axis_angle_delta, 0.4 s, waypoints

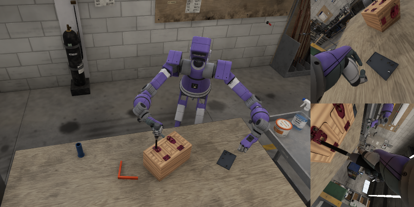R 767 -146 318, 91 27 -32, -31 95 -7, 0, tips 65 96 78, 21 30 72, 6 27 61, -11 24 57. L 537 402 130, 0 0 -100, -76 64 0, 7, tips 18 -31 107, 18 -62 108, 7 -44 74, -10 -41 66. Base. Camera 1686 42 1386, -75 -17 -64, -25 97 3

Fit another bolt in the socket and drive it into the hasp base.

right position: 0.0 0.0 -0.6; rotation: 0.86 -0.34 -0.37 0.2; thumb: -0.1 -0.1 0.2; index: 0.1 0.0 -0.5; middle: 0.0 0.3 -0.2; ring: 0.0 0.3 -0.6
left position: 0.1 0.0 -0.1; rotation: -0.23 0.17 0.96 0.3; gripper: 0.6; thumb: 0.0 0.0 0.0; index: 0.0 0.0 0.0; middle: 0.0 0.0 0.0; ring: 0.0 0.0 0.0
base: 0.0 0.0 0.0
